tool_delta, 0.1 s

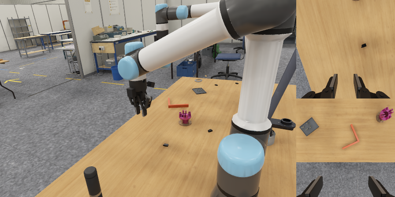R 80 249 1334, 0 100 0, -49 0 -87, 85. L -65 397 824, 1 100 0, 74 -1 -67, 33. Camera 586, -3 38 92, 100 8 0

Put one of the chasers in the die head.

R500500500 L510519519500500533499
